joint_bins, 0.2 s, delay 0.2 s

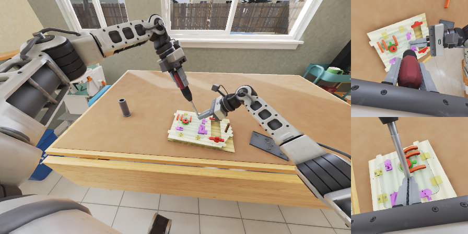R joints 61 7 -51 56 -96 73 -58, 560 55 79, 0 70 -71, 100 0 0, 2. L joints 100 36 -92 64 -59 83 4, 561 156 234, 0 -50 -87, -42 -79 45, 34. Torso joints 338. Base. Head 20 42. Camera 119 28 458, 70 25 -67, 34 -94 0

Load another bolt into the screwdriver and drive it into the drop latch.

128 128 128 128 128 128 127 1 128 129 128 129 128 128 128 1 128 128 128 128 128 128
